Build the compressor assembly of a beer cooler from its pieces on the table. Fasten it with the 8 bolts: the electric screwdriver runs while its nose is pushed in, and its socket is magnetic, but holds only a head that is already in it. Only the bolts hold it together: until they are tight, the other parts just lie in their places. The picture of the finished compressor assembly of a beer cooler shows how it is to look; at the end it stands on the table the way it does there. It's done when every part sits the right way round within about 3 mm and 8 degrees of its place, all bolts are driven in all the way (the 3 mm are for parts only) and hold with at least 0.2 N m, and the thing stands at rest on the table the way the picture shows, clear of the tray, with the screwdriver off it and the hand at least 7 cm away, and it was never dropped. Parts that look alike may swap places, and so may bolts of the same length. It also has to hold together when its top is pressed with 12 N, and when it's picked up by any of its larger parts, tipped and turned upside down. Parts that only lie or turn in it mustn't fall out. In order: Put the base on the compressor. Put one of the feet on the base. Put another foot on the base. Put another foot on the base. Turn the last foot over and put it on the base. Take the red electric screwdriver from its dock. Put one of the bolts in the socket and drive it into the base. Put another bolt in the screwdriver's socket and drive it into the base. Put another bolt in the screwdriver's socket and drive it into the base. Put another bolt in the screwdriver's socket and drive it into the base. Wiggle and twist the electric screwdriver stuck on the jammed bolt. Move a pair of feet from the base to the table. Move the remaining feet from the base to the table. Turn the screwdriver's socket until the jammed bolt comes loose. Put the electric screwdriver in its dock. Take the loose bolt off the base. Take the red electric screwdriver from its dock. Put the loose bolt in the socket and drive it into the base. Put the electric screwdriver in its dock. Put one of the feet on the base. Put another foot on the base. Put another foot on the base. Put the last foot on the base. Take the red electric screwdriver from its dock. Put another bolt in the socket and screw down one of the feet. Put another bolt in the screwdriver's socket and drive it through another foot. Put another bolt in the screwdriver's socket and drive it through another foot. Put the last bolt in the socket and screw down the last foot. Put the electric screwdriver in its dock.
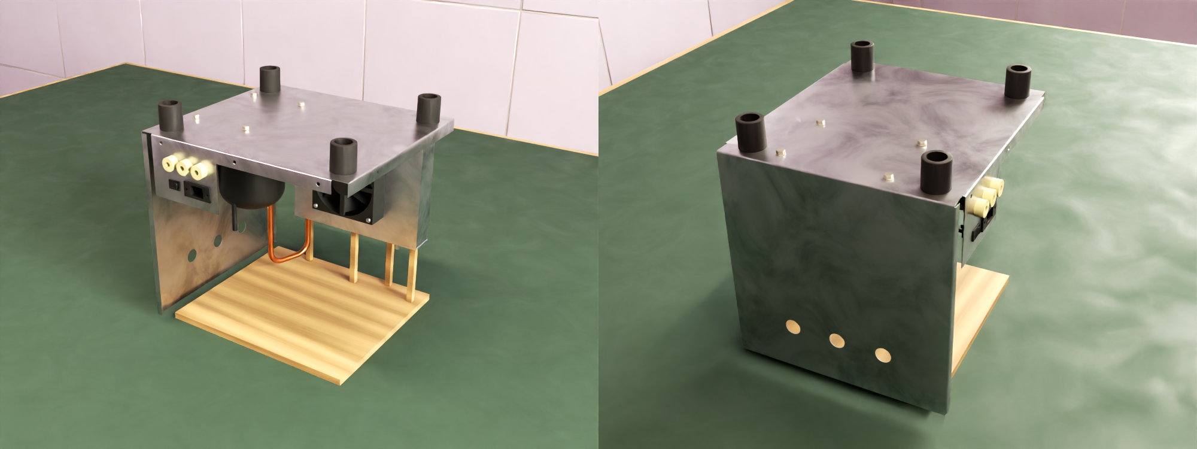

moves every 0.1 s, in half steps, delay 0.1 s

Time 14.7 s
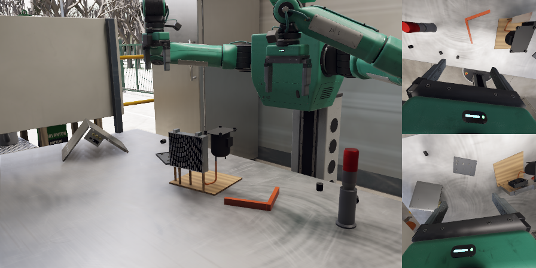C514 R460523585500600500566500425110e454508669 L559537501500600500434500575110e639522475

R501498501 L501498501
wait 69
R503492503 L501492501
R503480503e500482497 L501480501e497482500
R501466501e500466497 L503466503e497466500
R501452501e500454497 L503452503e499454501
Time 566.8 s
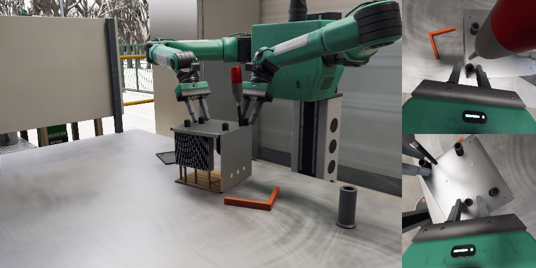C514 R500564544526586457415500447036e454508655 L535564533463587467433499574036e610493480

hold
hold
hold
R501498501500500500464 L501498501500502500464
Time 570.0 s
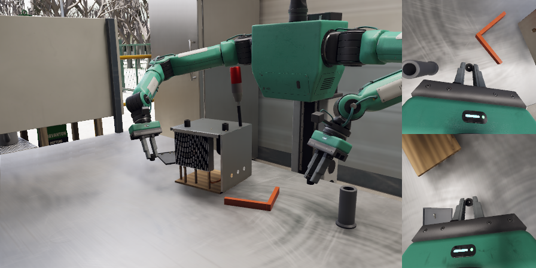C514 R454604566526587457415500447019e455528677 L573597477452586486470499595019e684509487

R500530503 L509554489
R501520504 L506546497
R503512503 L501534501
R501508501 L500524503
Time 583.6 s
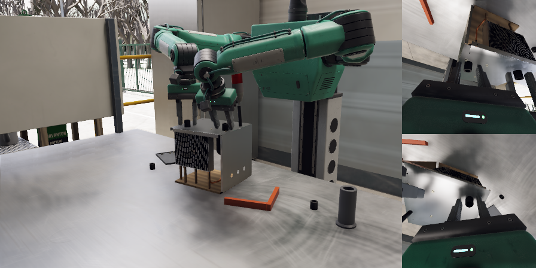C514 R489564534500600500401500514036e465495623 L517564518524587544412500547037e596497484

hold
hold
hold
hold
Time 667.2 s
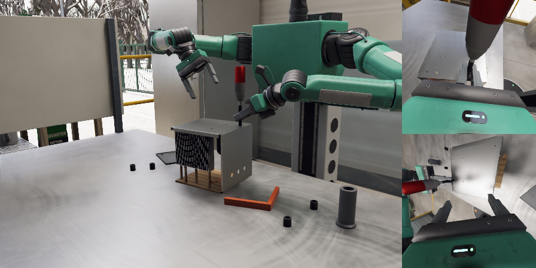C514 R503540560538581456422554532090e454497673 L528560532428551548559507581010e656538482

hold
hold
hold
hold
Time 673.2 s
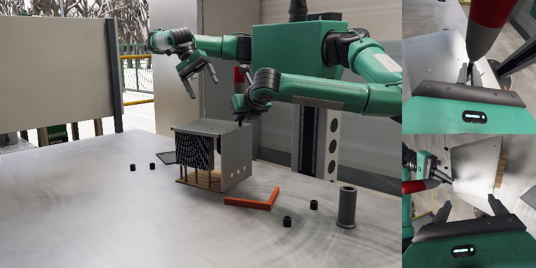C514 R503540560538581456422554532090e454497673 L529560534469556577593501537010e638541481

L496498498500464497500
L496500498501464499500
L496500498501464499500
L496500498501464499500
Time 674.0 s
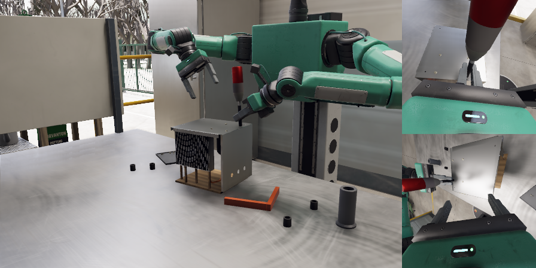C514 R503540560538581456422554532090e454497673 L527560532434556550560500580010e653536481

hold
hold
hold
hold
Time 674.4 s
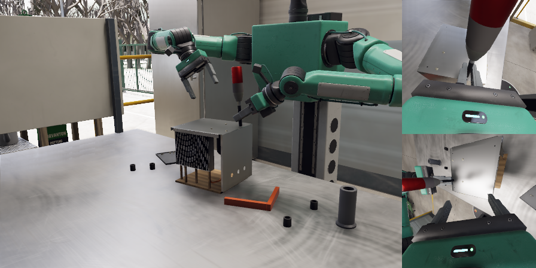C514 R503540560538581456422554532090e454497673 L527560532431556547556500583010e654535481

hold
hold
hold
hold
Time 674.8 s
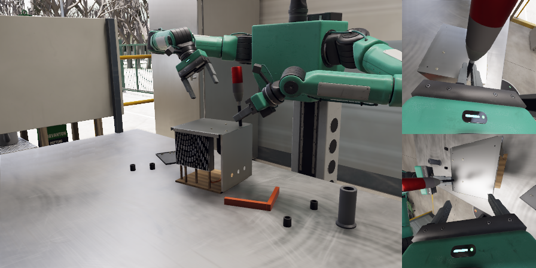C514 R503540560538581456422554532090e454497673 L527560532431556546556500583010e654535481

hold
hold
hold
hold
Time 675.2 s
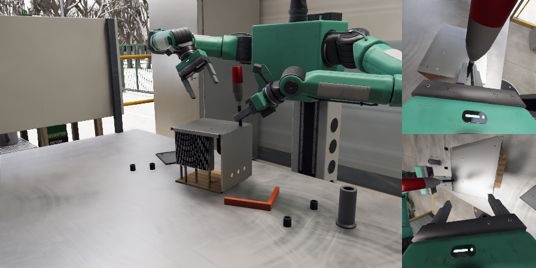C514 R503540560538581456422554532090e454497673 L528560532431556546556500583010e654535481

hold
hold
hold
hold
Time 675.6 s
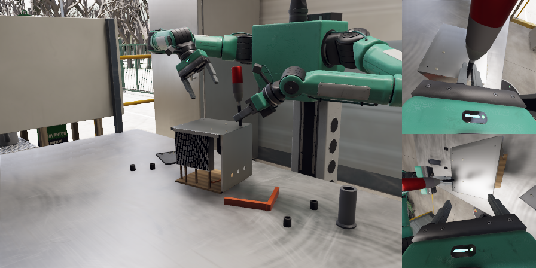C514 R503540560538581456422554532090e454497673 L528560532431556546556500583010e654535481

hold
hold
hold
hold
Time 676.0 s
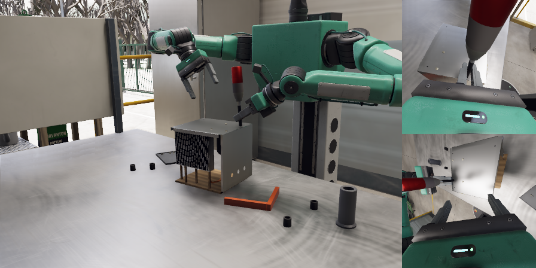C514 R503540560538581456422554532090e454497673 L528560532431556547556500583010e654535481

hold
L497500503500500500514
hold
hold
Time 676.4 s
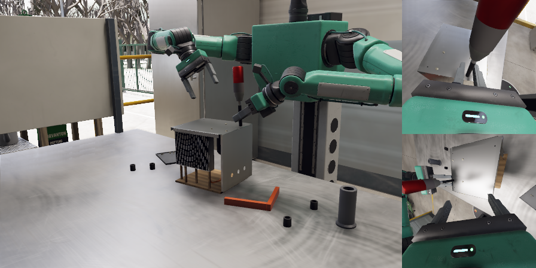C514 R503541560538581456422554532090e454497673 L527560532432556547556500583024e654535481

hold
L503498503501504499500
L504498504501518499500
L504498504501530499500
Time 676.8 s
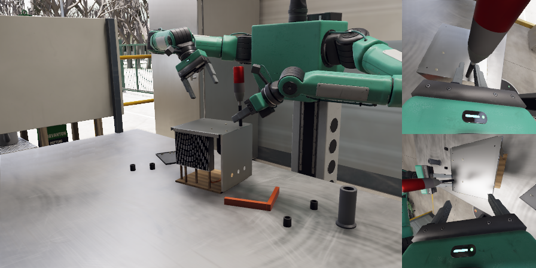C514 R503540560538581456422554532090e454497673 L527560532435556551561499579024e653536481

L504498504501534499500
L504498504501536499500
L504498504503536497500
L504498504503536497500
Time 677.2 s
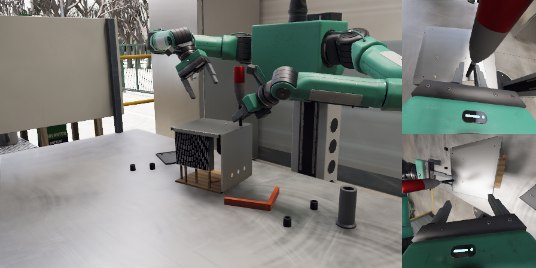C514 R503540560538581456422554532090e454497673 L528560533451556567579497561024e646539481

L505498506501536499500
L504498504501536499500
L505498503501536499500
L507498505501536499500
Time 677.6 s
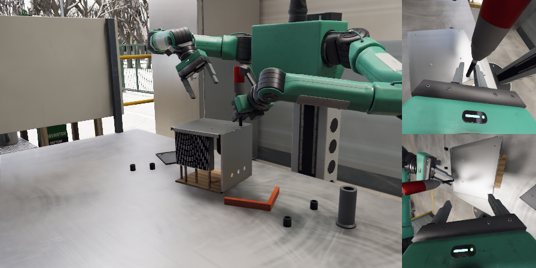C514 R503540560538581456422554532090e454497673 L529560533471555578593495537024e637541481

L507498505503536497500
L505498503503536497500
L507500502501536499500
L507498502501534499500
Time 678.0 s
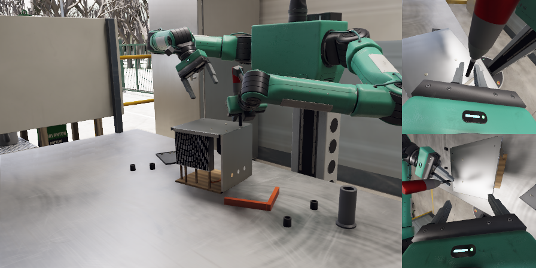C514 R503540560538581456422554532090e454497673 L530560534497553584600494507024e625542482

L507498502500534497500
L505498503500532497500
L503498503
L501500501500506500500
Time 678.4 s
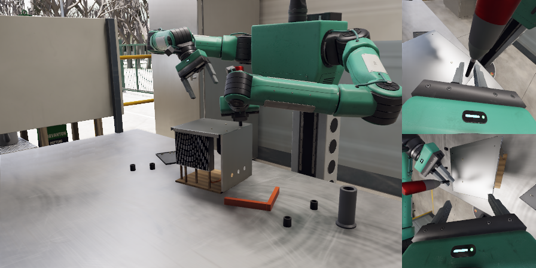C514 R503541560538581456422554532090e454497673 L530560534513553584599492490024e616541483

hold
hold
L501498501500498500476
hold
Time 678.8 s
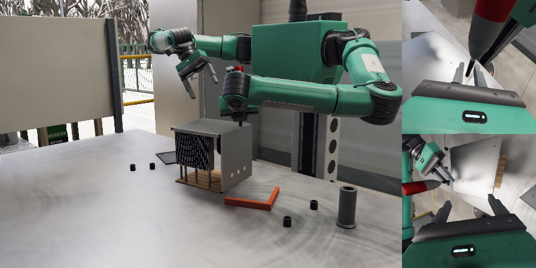C514 R503540560538581456422554532090e454497673 L531560534513553584599492489015e616541483

hold
hold
hold
hold
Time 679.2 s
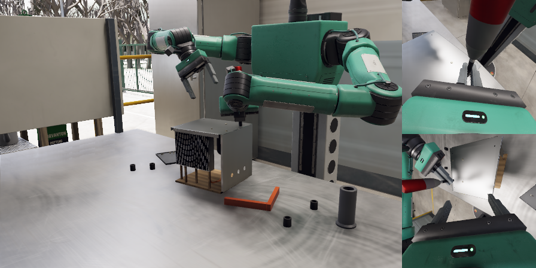C514 R503540560538581456422554532090e454497673 L531560534513553584599493490009e616541483

hold
L500498503500490497500
L500498503500474497500
L498498504501466499500
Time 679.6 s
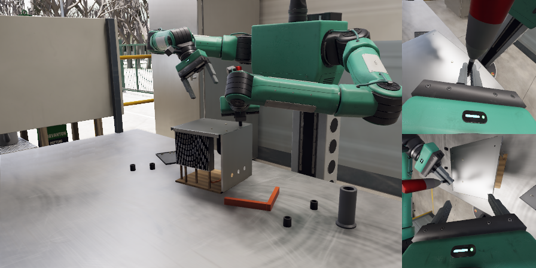C514 R503540560538581456422554532090e454497673 L530560534505553584600493498008e620541482

L497498503500464500500
L497498503500464497500
L497498503503464497500
L497498503501466499500
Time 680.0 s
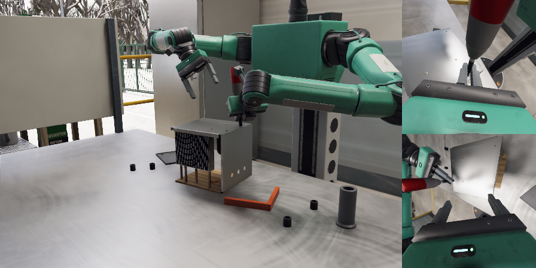C514 R503540560538581456422554532090e454497673 L530560533482553583596493525009e632541481

L497498503501464499500
L494498503500464500500
L494498503500464500500
L494498503501464499500
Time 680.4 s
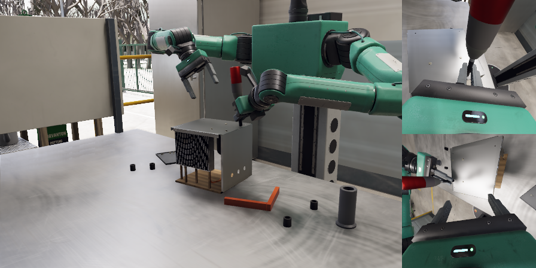C514 R504540560538581456422554532090e454497673 L529560533461554575586493550010e642540481

L496498501503464500500
L496498501501464501500
L494498500500466500500
L494500500500466500500
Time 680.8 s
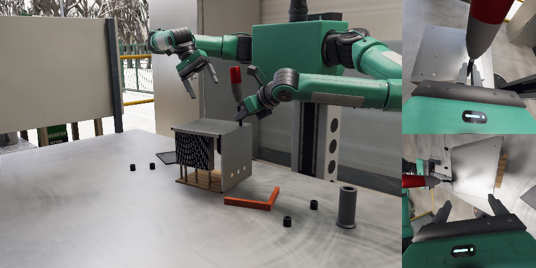C514 R503540560538581456422554532090e454497673 L528560532443554562570493571010e651537481

L494500500501464501500
L496498501501474501500
hold
hold
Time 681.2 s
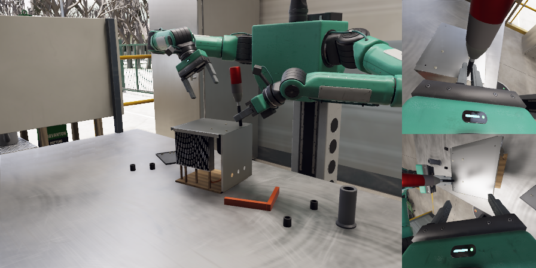C514 R503540560538581456422554532090e454497673 L528560532432554551556492583010e655535481

hold
hold
hold
hold
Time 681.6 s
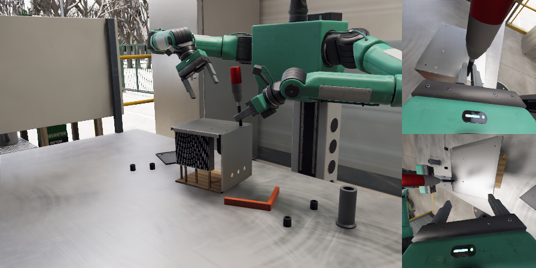C514 R503540560538581456422554532090e454497673 L528560532433554551556492583010e655535481

hold
hold
hold
hold
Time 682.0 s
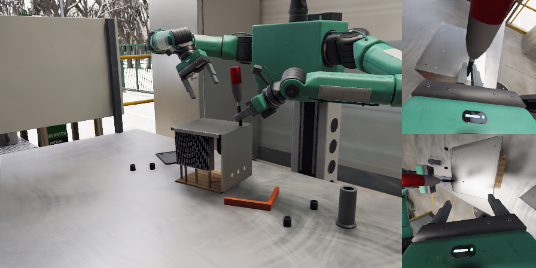C514 R503540560538581456422554532090e454497673 L528560532433554551556492583010e655535481

hold
hold
hold
hold
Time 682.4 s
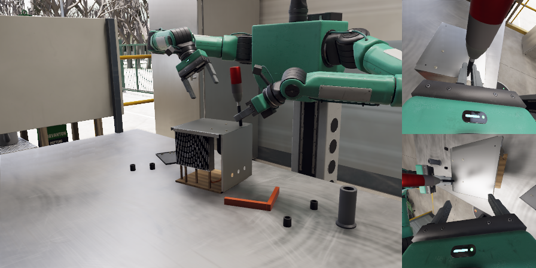C514 R503540560538581456422554532090e454497673 L528560532433554551556492583010e655535481

hold
hold
hold
hold
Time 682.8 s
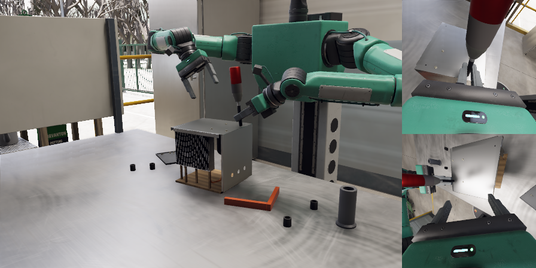C514 R503540560538581456422554532090e454497673 L528560532432554551556492583010e655535481

hold
hold
L497500503501500501514
hold
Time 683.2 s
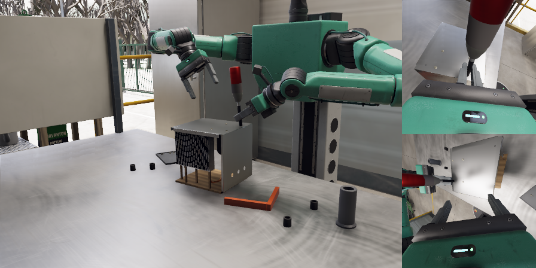C514 R503540560538581456422554532090e454497673 L528560532432553551556492583011e655535481

hold
hold
L501498501
L503498503500510500500
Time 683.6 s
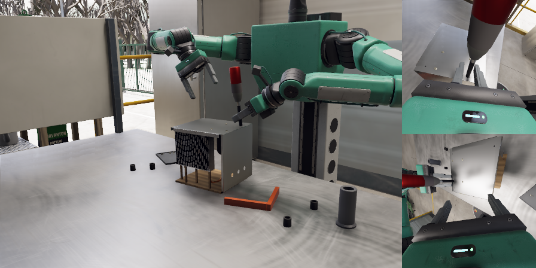C514 R503540560538581456422554532090e454497673 L527560532432553551556492583024e655535481

L503498503501526499500
L503500503503534500500
L503498506503536500500
L504498507503536500500
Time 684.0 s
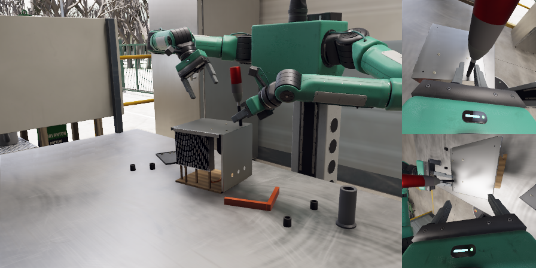C514 R503540560538581456422554532090e454497673 L528560533447552567575491566024e649538481

L505496506503536500500
L505498506503536500500
L504498504504536502500
L504498504504536502500
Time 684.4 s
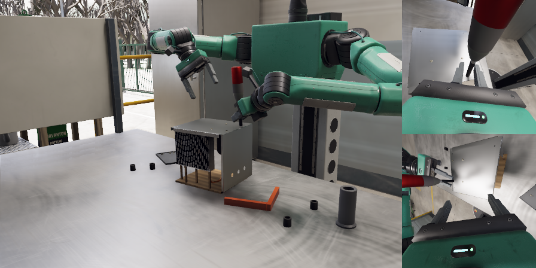C514 R503540560538581456422554532090e454497673 L529560533464550579588490546024e640541481

L504498504503536500500
L504498504500534500500
L505500503501536501500
L505498503503536500500
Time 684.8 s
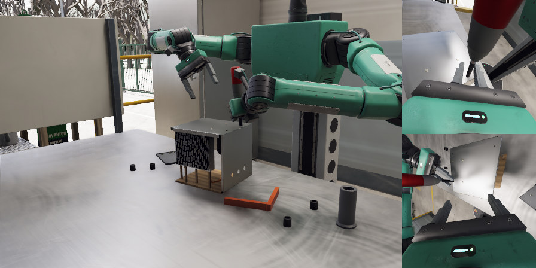C514 R503540560538581456422554532090e454497673 L529560534487548587597490521024e629543482

L505498503503536500500
L505498503503536500500
L507498502501534499500
L507498502500524500500
